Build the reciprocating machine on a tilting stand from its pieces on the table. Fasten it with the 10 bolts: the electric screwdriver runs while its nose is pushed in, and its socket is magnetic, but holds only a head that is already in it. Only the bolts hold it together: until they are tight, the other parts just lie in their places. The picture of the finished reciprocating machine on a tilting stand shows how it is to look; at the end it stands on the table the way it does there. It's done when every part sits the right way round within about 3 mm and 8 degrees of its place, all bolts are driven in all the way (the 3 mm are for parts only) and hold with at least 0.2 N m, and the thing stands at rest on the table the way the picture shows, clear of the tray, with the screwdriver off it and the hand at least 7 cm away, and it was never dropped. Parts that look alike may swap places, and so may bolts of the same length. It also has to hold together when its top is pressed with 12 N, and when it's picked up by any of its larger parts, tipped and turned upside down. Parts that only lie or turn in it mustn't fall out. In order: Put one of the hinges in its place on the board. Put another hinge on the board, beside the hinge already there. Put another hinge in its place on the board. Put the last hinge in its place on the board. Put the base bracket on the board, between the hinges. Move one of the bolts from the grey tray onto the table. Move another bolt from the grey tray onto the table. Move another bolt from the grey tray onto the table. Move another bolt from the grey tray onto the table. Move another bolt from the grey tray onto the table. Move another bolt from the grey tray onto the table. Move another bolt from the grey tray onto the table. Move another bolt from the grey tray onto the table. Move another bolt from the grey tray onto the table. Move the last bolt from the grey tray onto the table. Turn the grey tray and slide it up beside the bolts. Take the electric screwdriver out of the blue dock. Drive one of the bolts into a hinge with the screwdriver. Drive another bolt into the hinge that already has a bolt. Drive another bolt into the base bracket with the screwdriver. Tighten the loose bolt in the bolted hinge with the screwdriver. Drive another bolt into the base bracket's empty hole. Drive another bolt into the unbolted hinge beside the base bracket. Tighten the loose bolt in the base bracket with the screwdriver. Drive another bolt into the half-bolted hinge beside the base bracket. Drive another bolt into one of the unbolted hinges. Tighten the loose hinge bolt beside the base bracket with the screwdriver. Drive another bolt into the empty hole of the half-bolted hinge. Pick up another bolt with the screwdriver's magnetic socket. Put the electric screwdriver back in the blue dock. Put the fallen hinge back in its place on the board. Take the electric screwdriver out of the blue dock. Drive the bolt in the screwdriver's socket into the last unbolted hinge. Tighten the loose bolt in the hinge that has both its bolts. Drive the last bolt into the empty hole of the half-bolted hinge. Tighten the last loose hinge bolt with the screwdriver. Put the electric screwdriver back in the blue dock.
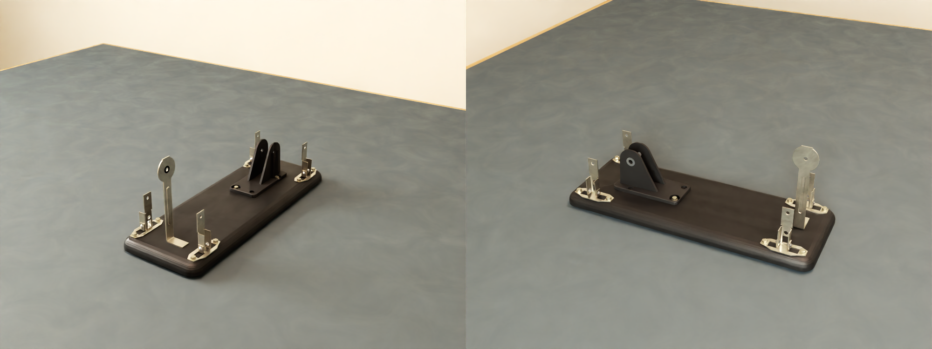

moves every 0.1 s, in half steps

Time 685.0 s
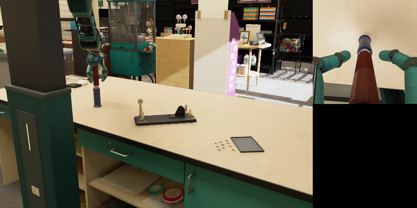C517 R413596696500600499550499414062t500461652i534520652m466520652e425530616

R500526500
hold
hold
hold
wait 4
R501502498
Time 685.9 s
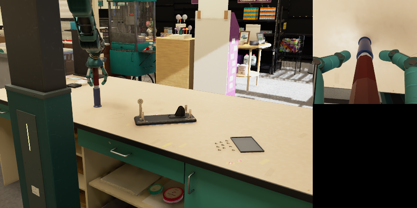C517 R413599696500600500550500414062t500461652i534520652m466520652e424530616

R501506498
R500508500
R500508500
hold
hold
R500500500
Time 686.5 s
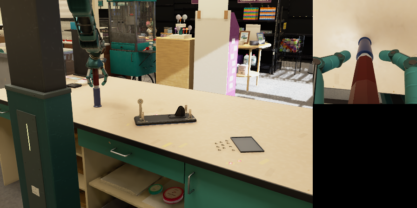C517 R413600696500600501550501414062t500461652i534520652m466520652e424530616

hold
hold
hold
hold
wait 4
Rt500503500i498499500m502499500
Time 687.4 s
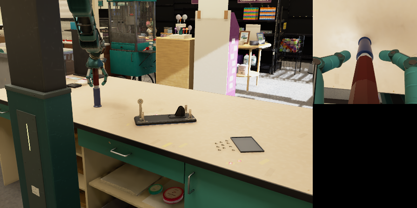C517 R413600696500600500550500414062t500461652i534520652m466520652e424530616

Rt500505500i496498500m504498500
hold
Rt500505500i496498500m504498500
Rt500505500i496498500m504498500
Rt500505500i496498500m504498500
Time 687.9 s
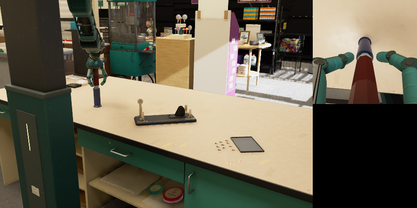C517 R413600696500600500550500414050t500468652i529517652m471517652e424530616

Rt500505500i496498500m504498500
Rt500505500i496498500m504498500
Rt500505500i496498500m504498500
Rt500505500i496498500m504498500
Rt500505500i496498500m504498500
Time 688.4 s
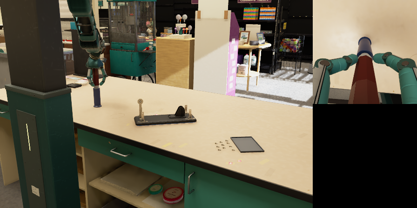C517 R413600696500600500550500414035t500476652i523513652m477513652e424530616

Rt500505500i496498500m504498500
Rt500499500i496498500m504498500
Ri496498500m504498500
Ri501500500m504498500
Rm501499500
R500502500t500511496i487493494m512493494
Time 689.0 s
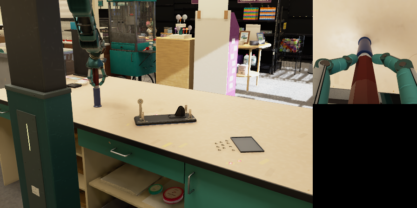C517 R413600696500600500550500414030t500476653i521512653m481511653e424530616

Rt500521491i475486486m523487486
Rt500526486i469482479m530483479
Ri470483480
hold
Rm528484480
hold
R500488500
R500466500
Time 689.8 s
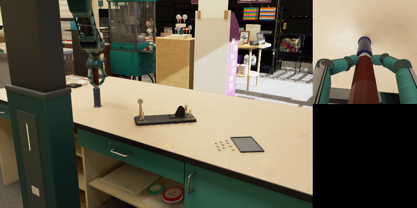C517 R413599696500600500550500414025t500478652i518511652m483510652e424530616

R499436502
R502410501
R503400499
R503400499
R502410501497500501500
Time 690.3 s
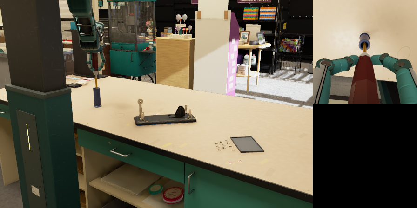C517 R414576696500600501550500414025t500478652i518511652m483510651e425531615

R501428503
R502452501
hold
R500492500
hold
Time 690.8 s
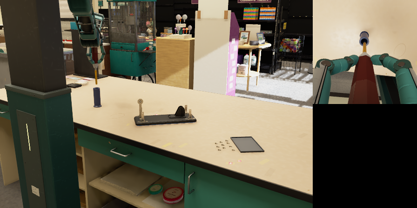C517 R414568696500600499550500414025t500478652i518510652m483510651e425528618

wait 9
Ri471484480m527483480
Ri471484480m527483480
Ri471484480m527483480
Ri471484480m527483480
Ri471484480m527483480
Ri471484480m527483480
Ri471484480m527483480
Ri471484480m527483480
Ri471484480m527483480
Ri471484480m527483480
Ri471484480m527483480
Ri471484480m527483480
Ri471484480m527483480
Ri471484480m527483480
Ri471484480m527483480
Ri471484480m527483480
Ri471484480m527483480
Ri471484480m527483480
Ri471484480m527483480
Ri471484480m527483480
Ri471484480m527483480
Ri471484480m527483480
Ri471484480m527483480
Ri471484480m527483480
Ri471484480m527483480
Ri471484480m527483480
Ri471484480m527483480
R503494499i470484480m527483480
R514482496502500501500i470484480m527483480
R534476493i470484480m527483480
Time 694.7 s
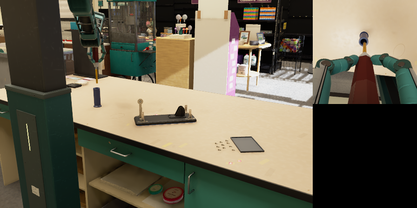C517 R416566696499600500550501414025t500478652i518510652m483510651e425528618

R565490485502498501500i471484480m527483480
R591506477504498501500i471484480m527483480
R602512475i470484480m527483480
R605512473504500501500i470484480m526483480
R604512475506498502500i470484480m526483480
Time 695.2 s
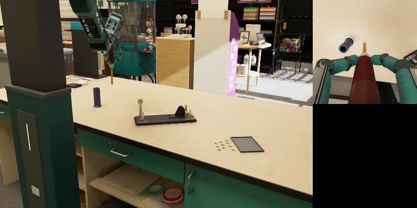C517 R438567691498600503551504414025t500478652i518510652m484510651e437532613

R605514473506498502500i470484480m526483481
R603514467506500500500i470484480m526483481
R601514460508502501500i470484480m526483481
R598514452511504500500i470484480m526482481
R595516447511504500500i470484480m526482481
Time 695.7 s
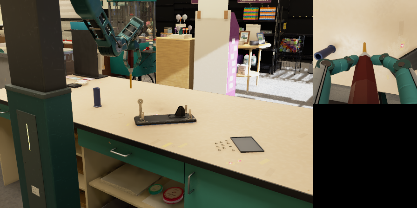C517 R465572682497599511551511414024t500478652i518510652m484509651e449537604

R594516444513504500500i470484480m526482481
R595516442513504500500i470484480m526482481
R593518442513506498500i470484480m526482481
R590518438513506498500i470484480m526482481
R584516432516510497500i470484480m526482481
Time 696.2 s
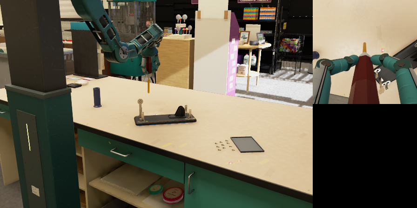C517 R490577667498597523547522414024t500478652i518510652m484509651e457541590

R577516426519512494500t499525486i470484480m526482481
R575518420520512492500t499525486i470484480m526482481
R573518420518514491500t499525486i470484480m526482481
R571516419518516491500t499525486i470484480m526482481
R566516415519516490500t499525486i470484480m526482481
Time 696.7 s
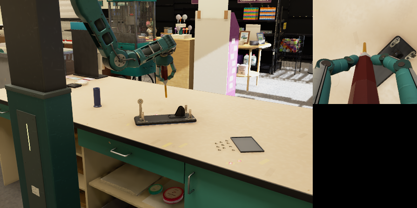C517 R513582645509590542537536414024t500478652i518510652m484509651e458547574

R559516411517518487500t499525486i470484480m526482481
R556514407516522484500t499525486i470484480m526482481
R554512407516522484500t499525486i470484480m526482481
R552512406517522483500t499525486i470484480m526482481
R547514404517524483500t499525486i470484480m526482481
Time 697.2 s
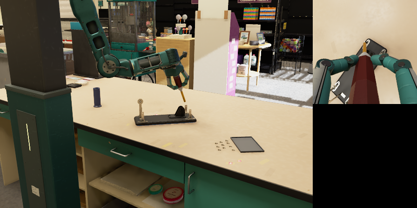C517 R527585623528581552527545415024t500478652i518510651m484509651e452551562

R541516402515526482500t499525486i470484480m526482481
R534516399511528481500t499525486i470484480m526482481
R525516399509530480500t499525486i470484480m526482481
R521518399507530479500t499525486i470485480m526482481
R521518399507530479500t499525486i470485480m526482481
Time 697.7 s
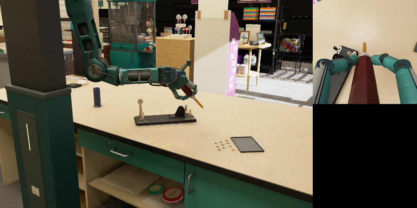C517 R538590593558566549512552415024t500478652i518510651m484509651e442554555

R518518396507532479500t499525486i470485480m526482481
R512520394505532480500t499525486i470485480m526482481
R501522396501532479500t499525486i470485480m526482481
R491522399500534481500t499525486i471485480m526482481
R485522399498534482500t499525486i471485480m526482481
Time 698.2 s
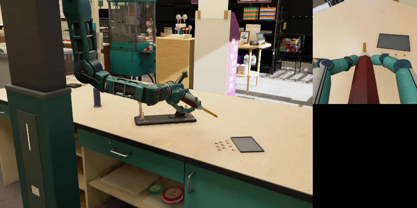C517 R540595565581551530497554416024t500479652i518510651m484509651e434555553

R484522401498534482500t499525486i471485480m526482481
R485524404498534482500t499525486i471485480m526482481
R486524408498532482500t499525486i471485480m526482481
R488518426498526487500t499525486i471485480m526482481
R491510448499520491500t499525486i471485480m526482481
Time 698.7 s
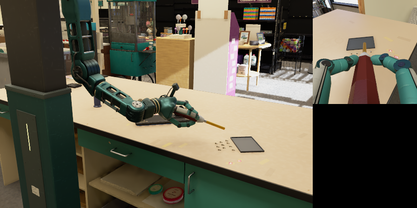C517 R536601540592538505482555419024t500479652i518510651m484509651e431555553

R496504475t499525486i471485481m526482481
Rt499525486i471485481m526482481
R500498500t499525486i471485481m526482481
Rt499525486i471485481m526482481
Rt499525486i471485481m526482481
Rt499525486i471485481m526482481
Rt499525486i471485481m526482481
Rt499525486i471485481m526482481
R500500500t499525486i471485481m526482481
